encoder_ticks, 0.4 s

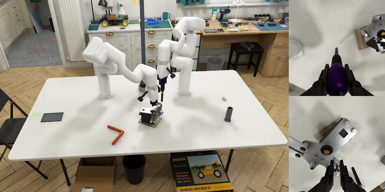R joints -18 31 70 110 -22 62 125, 408 37 923, -16 7 -98, -89 -44 11, 13. L joints 26 -39 17 148 11 70 -105, 260 121 997, 0 0 -100, 64 -77 0, 35. Camera 1769 -90 1938, -82 4 -58, 6 100 -2
1846,2403,2840,3304,1799,2758,3467,13,2342,1605,2242,3727,2176,2849,855,35

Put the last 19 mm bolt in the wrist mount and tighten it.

1855,2407,2842,3331,1758,2694,3443,0,2342,1605,2241,3726,2176,2851,855,0
